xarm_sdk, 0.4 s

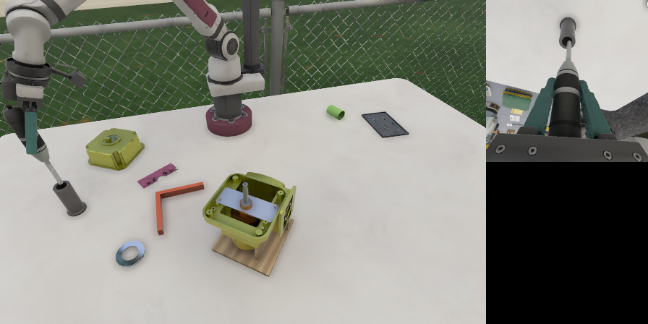R 303 -476 226, 14 -39 -91, 95 32 1, 36. Camera 866 -125 561, -74 15 -65, 22 97 -4
arm.set_servo_cartesian([303.4, -476.0, 225.7, 179.1, 24.5, 108.4])
arm.set_gripper_position(379)

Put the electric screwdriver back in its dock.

arm.set_servo_cartesian([302.7, -480.1, 171.5, 179.2, 25.0, 107.9])
arm.set_gripper_position(273)
